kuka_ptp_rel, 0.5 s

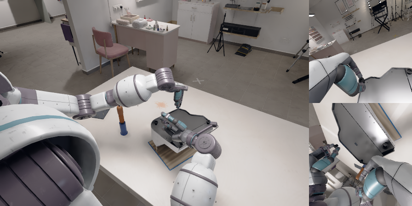R joints 11 23 2 113 93 -80 111, 536 -112 297, 9 93 35, 17 33 -93, 13, tips 21 35 153, 23 82 155, 9 54 93. L joints 54 10 -50 94 11 -93 64, 739 -84 237, 4 -11 -99, -97 -23 -1, 7, tips 22 -39 153, 24 -78 155, 9 -55 81. Torso joints 560. Base. Camera 16 -441 884, 63 46 -63, 58 -81 -1

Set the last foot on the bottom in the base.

R: PTP_REL {A1 0.01, A2 0.00, A3 0.01, A4 -0.07, A5 0.03, A6 -0.01, A7 -0.03}
R: GRIP(13.3)
L: PTP_REL {A1 0.77, A2 -1.97, A3 -2.89, A4 -5.94, A5 -3.66, A6 1.15, A7 -0.66}
L: GRIP(0.0)
